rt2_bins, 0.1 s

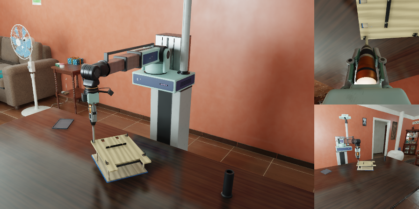R 780 128 222, 0 0 -100, 51 86 0, 34. Base. Camera 1729 1131 792, -78 -52 -35, -56 83 3

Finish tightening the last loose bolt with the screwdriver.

0 128 128 128 128 128 128 255 128 128 128
